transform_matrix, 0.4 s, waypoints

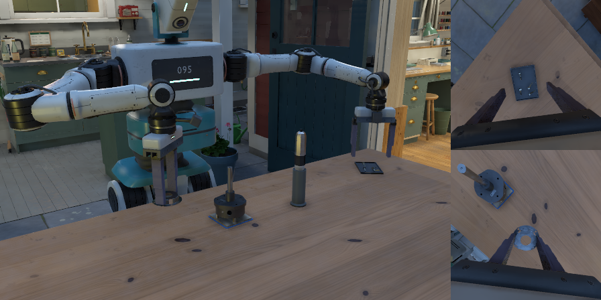R 380 -184 110, 0 0 -100, 63 -78 0, 58. L 353 630 60, 0 0 -100, 62 78 0, 112. Base. Camera 1305 -593 540, -81 51 -30, 54 84 -1
right matrix: 0.777 0.630 -0.002 0.380 0.630 -0.777 -0.001 -0.184 -0.002 0.000 -1.000 0.110; gripper: 0.058
left matrix: -0.783 0.622 -0.002 0.353 0.622 0.783 0.000 0.630 0.002 -0.001 -1.000 0.060; gripper: 0.112
base: 0.000 0.000 0.000

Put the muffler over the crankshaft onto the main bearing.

right matrix: 0.982 0.188 -0.005 0.393 0.188 -0.982 0.000 -0.129 -0.005 -0.001 -1.000 0.159; gripper: 0.048
left matrix: -0.783 0.622 -0.004 0.353 0.622 0.783 0.000 0.630 0.003 -0.002 -1.000 0.060
